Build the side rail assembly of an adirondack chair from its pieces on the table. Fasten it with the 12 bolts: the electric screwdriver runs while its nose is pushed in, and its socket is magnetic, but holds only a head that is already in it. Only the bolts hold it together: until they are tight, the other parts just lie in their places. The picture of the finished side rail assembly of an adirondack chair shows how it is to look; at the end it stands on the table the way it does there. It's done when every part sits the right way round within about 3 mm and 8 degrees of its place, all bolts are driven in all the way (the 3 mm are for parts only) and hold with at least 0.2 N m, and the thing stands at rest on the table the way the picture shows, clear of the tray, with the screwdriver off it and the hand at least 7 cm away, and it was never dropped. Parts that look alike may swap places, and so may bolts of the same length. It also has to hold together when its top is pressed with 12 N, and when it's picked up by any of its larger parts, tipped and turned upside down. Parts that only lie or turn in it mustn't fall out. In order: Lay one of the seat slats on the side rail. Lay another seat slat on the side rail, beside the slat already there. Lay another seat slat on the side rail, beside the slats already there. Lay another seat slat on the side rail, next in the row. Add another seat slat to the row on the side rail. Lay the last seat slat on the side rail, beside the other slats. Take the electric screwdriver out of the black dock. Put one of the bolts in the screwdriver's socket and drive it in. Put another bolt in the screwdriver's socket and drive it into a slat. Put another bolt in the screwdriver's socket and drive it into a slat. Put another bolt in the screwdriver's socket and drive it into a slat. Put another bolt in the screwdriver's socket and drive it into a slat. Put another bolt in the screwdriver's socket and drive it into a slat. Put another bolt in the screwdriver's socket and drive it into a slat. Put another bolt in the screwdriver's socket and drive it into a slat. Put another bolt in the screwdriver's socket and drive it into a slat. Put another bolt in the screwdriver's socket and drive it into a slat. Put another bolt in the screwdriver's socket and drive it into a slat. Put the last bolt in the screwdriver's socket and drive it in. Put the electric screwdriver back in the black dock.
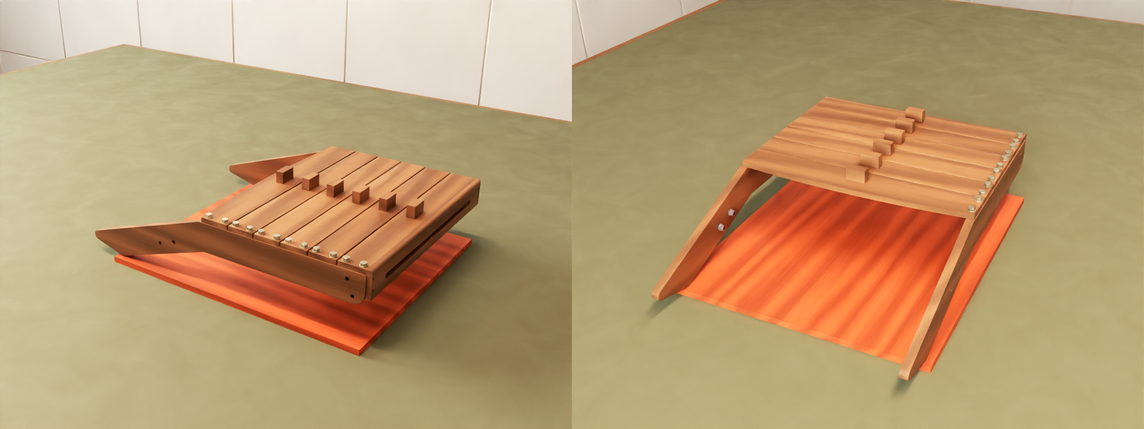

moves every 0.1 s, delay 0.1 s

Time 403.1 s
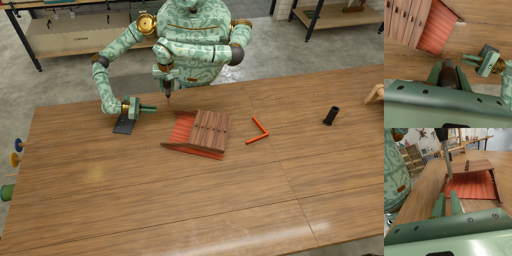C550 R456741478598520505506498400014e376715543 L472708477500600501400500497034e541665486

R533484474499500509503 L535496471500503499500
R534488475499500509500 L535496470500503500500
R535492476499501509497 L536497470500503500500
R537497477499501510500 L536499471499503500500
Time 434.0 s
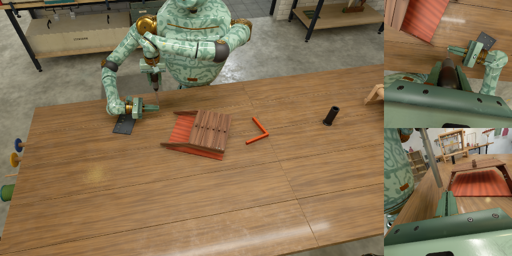C550 R456748488599511506506498400002e383731553 L454710493500600501400500492034e526665492

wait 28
L500499500
L501501496
L502503493
R500500500 L502504494
L501505498
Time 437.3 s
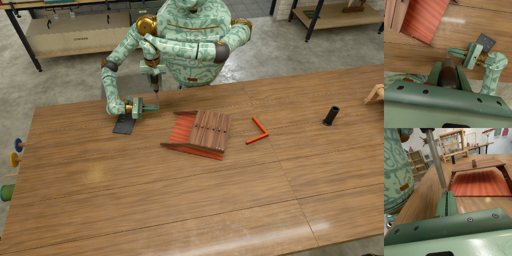C550 R456748488599511505506498400002e383731553 L454711490500600501400500492034e527666491

L500504500
L500504501
L501505501
L501505501
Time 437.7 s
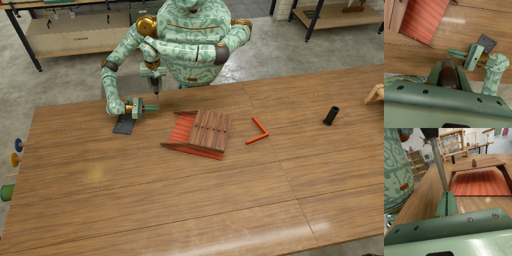C550 R456749488599511506506498400002e383731553 L454714490500600501400500492034e527668491

L500505500
R501497501500500499508 L500505500
L500504501
L500502501
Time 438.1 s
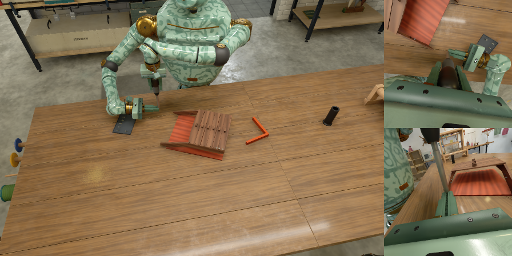C550 R456749488599511505505498400002e383731553 L454715490500600501400501492034e527669491

L500498501
L501495500
L501497500
R500499500
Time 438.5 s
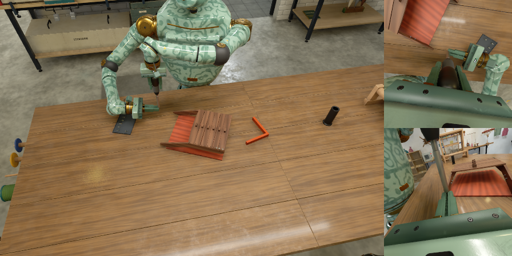C550 R456748488599511505506498400002e383731553 L455714490500600501400500492034e527668491

hold
L500499501
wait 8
R500499501500500500514
R500499501500500500512
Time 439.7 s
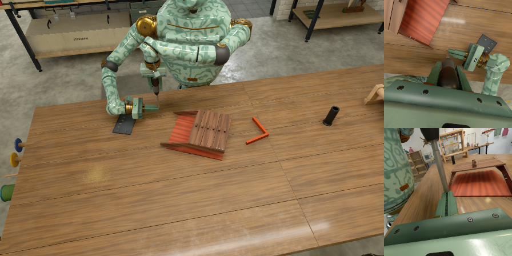C550 R456748488599510505506498400002e383731553 L454714490500600501400500492034e527668491

hold
hold
hold
L505492500500501500500
R500500500 L512485498500502500500
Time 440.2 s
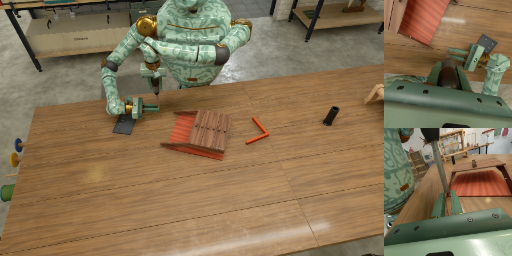C550 R456748488599510505506498400014e383731553 L455714490500600501400500492034e527668491

R498498498500501501500 L521485489500506500500
R496495495500501503500 L527490478500511500500
R508490488501503506500 L531494471501513500500
R525487482503505509500 L532495470500514500500
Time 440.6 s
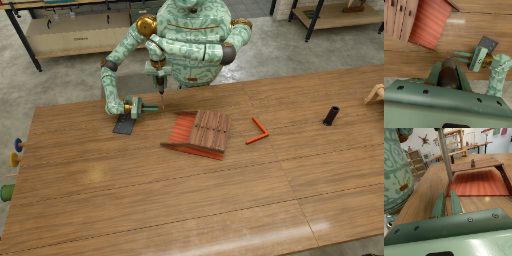C550 R455748487599512505505498400014e382730553 L461709486500600501400500499034e535666488

R535484480503506510500 L533494470500515500500e525511492
R538483479503507510500 L534494470500515500500
R538484478503507510500 L534495469500515500500
R538484478502508511503 L535496470499515499500
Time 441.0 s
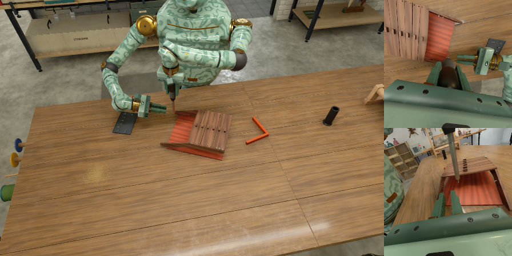C550 R469741478596526497496503400014e385729545 L478707471500600502403499524034e546671484

R540486478502509511500 L535497470499515500500
R540490479502509510497 L534498471500515500500
R541495478501509509500 L534499470500515500500e518503499
R541498478501510509497e529498469 L534500470500515500500e518500499
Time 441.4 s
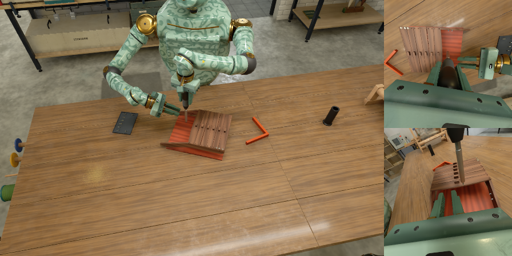C550 R486736467590541487484505401014e392727531 L494706457500600501411500546034e556674483

R542501479501510509500 L535499470499515500500
R541505479501510509497 L535499470499515500500e514500500
R541504478501511508500 L534499472500515500500
R540502478500511508497 L534498474500515500500
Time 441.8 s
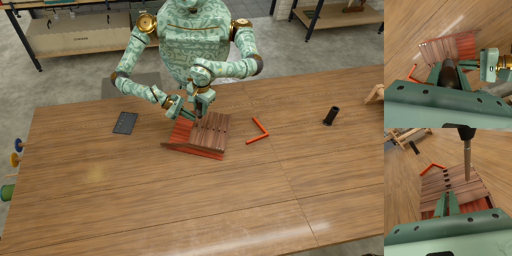C550 R504737457581553477470504405007e406725518 L510707443500600501425499566034e563675482

R540503477500511508500 L532500475499514499500e506503500
R540504477500511508500 L529503478499512500500
R536506479499510507500 L519508485499508500500
R530508483498509505500 L508512494
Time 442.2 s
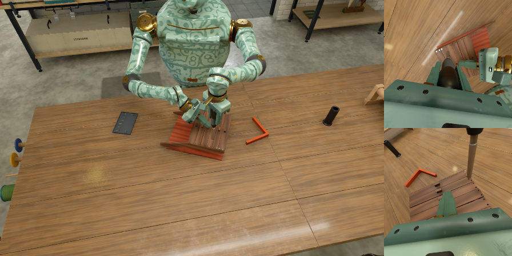C550 R522739447570562465455501411000e424721507 L524707431500600501440499580034e566677482

R519513490499506503500 L500509499500501500500
R508516496
R502513499
hold
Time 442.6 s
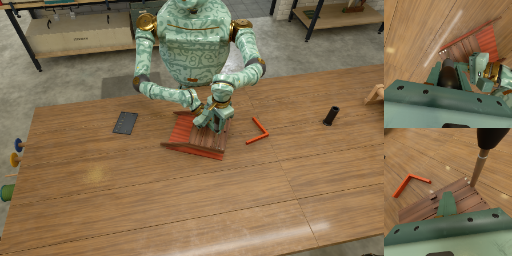C550 R530743442564565459448498415000e435721505 L526711429500600501443499582034e566680482

hold
hold
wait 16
R500500501 L499499501
R500501501500501500500 L496501499
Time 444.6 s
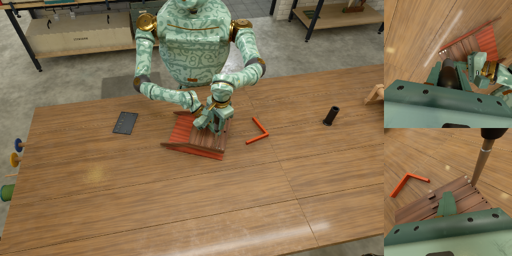C550 R531746442564565459447498415000e435722505 L526711429500600501443499582034e566680482

R500502501 L494502498
L495502499
R500501500 L497502499
R500501501 L499502500
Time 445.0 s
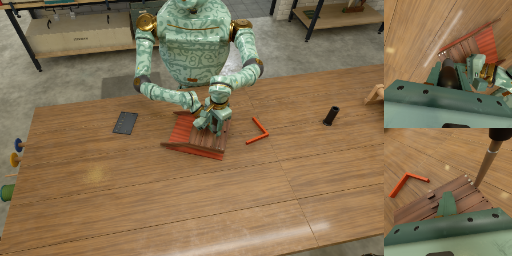C550 R531746442564565458447498415000e436722505 L524713428500600501443499582034e564680482

R500501501 L500501501
L500500500
L500499500
L501499501
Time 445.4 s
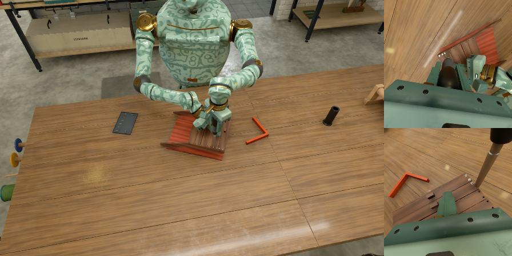C550 R531747442564565458447498415000e436722506 L524714428500600501443499582034e563681482

hold
L500498502
hold
L499498502
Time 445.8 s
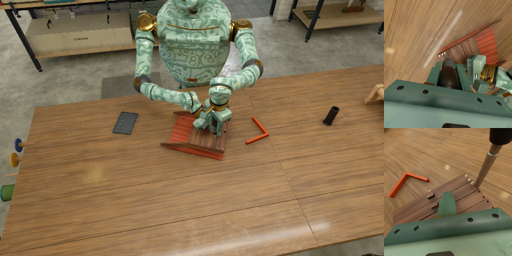C550 R531747442564565458447498415000e436722506 L524714428500600501443499582034e564681482

L499499501
L499499500
L499499499
L500499499
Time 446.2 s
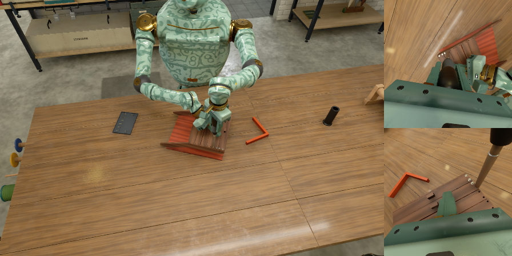C550 R531747442564565458447498415000e436722506 L524714428501600501443500582034e563681482

L501499500
L501499501499500500500
L500499502
hold
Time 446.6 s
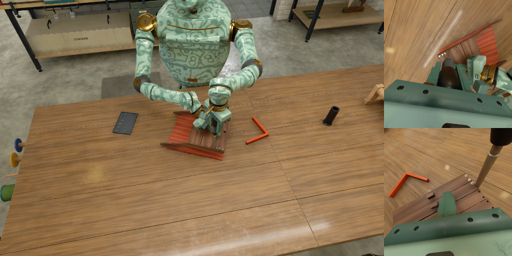C550 R531747442564565458447498415000e436722506 L524714428500600501443500582034e563681482

hold
hold
hold
hold
L500500501
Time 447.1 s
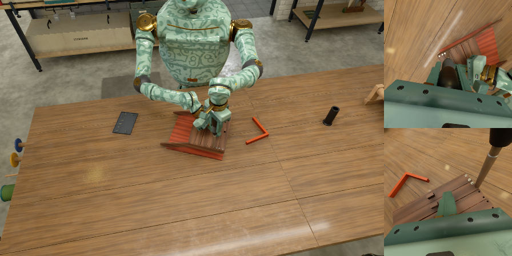C550 R531747442564565458447498415000e436722506 L524714428501600501443500582034e563682482

L500501501
L500501501
L500501501
hold
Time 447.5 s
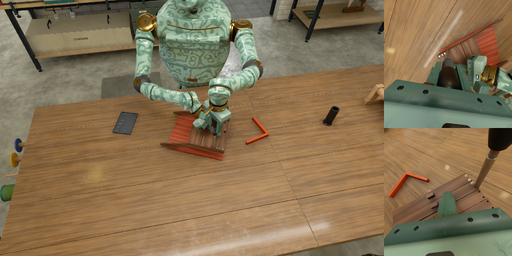C550 R531747442564565458447498415000e436722506 L524715428501600500443500582034e564682482

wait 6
L500502501
L500505501
L500508500
L500510500
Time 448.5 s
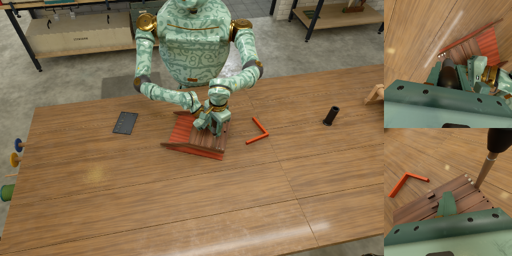C550 R531747442563565458447498415000e436722506 L524716428501600500443500582034e564683482

hold
L500507500
hold
L500506500
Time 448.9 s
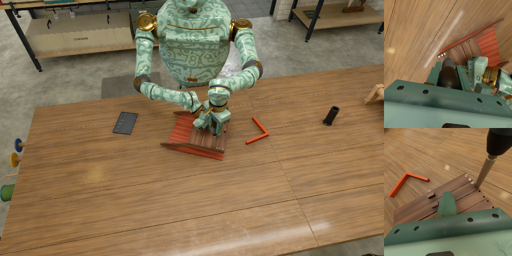C550 R531747442563565458447498415000e436722506 L524717428501600500443500582034e564683482

hold
hold
hold
hold
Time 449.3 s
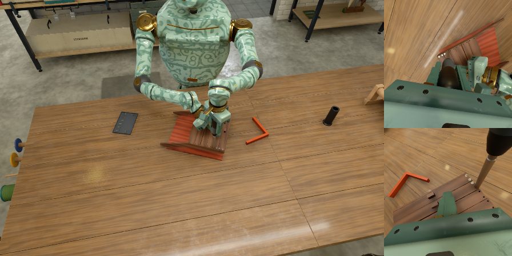C550 R531747442564565458447498415000e436722506 L524717428501600500443500582034e564683482

hold
hold
hold
L500505500
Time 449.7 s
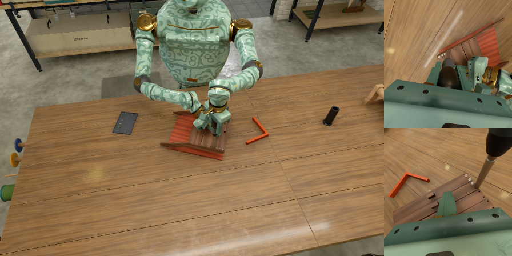C550 R531747442564565458447498415000e436722506 L524717428501600500443500582034e564684482

L500506500
hold
hold
hold
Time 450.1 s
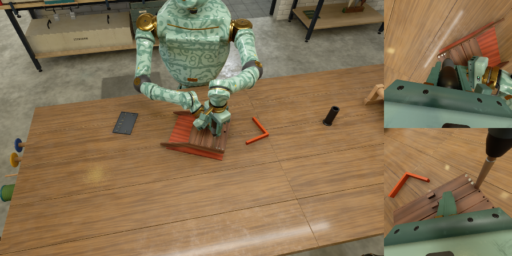C550 R531747442563565458447498415000e436722506 L524717428501600500443500582034e564684482

hold
hold
R500500500
hold
